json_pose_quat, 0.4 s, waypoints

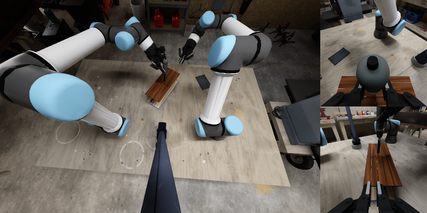R 549 -118 205, -75 44 -49, 50 86 0, 10. L 388 13 294, -35 -64 -68, -87 49 -1, 31. Camera -103 4 839, 37 3 -93, 7 -100 0
{"right": {"position": [0.549, -0.118, 0.205], "rotation": [0.485, -0.225, -0.834, -0.133], "gripper": 0.010}, "left": {"position": [0.388, 0.013, 0.294], "rotation": [0.342, 0.459, -0.793, 0.207], "gripper": 0.031}}

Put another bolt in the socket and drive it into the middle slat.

{"right": {"position": [0.549, -0.119, 0.205], "rotation": [0.484, -0.226, -0.835, -0.134]}, "left": {"position": [0.387, 0.013, 0.289], "rotation": [0.342, 0.459, -0.793, 0.206], "gripper": 0.010}}
